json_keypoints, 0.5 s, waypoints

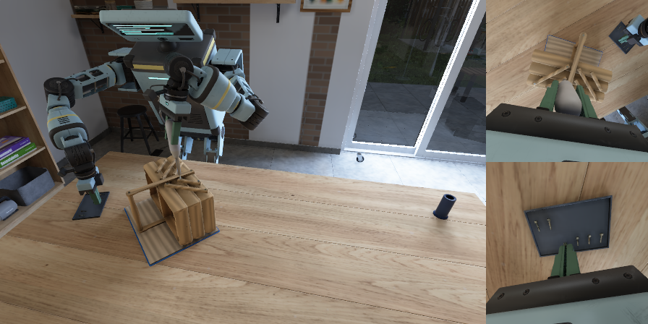R 575 -153 793, 0 0 -100, -90 -44 0, 2. L 562 201 1096, 19 -16 -97, -65 -76 0, 33. Base. Camera 1211 565 1468, -82 -18 -54, -21 98 0
{"right": {"points": [575.1, -153.2, 912.9, 584.8, -148.5, 792.9, 565.0, -158.1, 792.9]}, "left": {"points": [538.8, 220.0, 1212.0, 544.3, 180.4, 1095.8, 578.8, 220.7, 1095.8]}, "base": [0.0, 0.0, 0.000]}

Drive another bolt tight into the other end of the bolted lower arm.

{"right": {"points": [574.7, -153.4, 913.0, 585.6, -148.1, 793.0, 563.9, -158.6, 793.0]}, "left": {"points": [539.1, 220.0, 1208.6, 555.5, 192.9, 1092.4, 568.6, 208.2, 1092.5]}, "base": [0.0, 0.1, 0.000]}
